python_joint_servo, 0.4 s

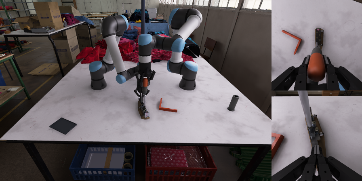R joints 55 26 134 188 125 -133, 348 -10 51, 69 0 -73, -1 -100 0, 0. L joints 35 8 98 106 91 50, 428 9 234, 2 2 -100, 26 -97 -1, 35. Camera 1267 -17 686, -85 -3 -52, -3 100 -1
right.servo_j([0.964, 0.447, 2.340, 3.277, 2.174, -2.324])
right.gripper.move(0.000)
left.servo_j([0.605, 0.141, 1.714, 1.856, 1.595, 0.870])
left.gripper.move(0.035)

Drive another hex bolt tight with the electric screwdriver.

right.servo_j([0.961, 0.457, 2.340, 3.281, 2.167, -2.327])
left.servo_j([0.607, 0.139, 1.716, 1.857, 1.595, 0.872])
left.gripper.move(0.026)
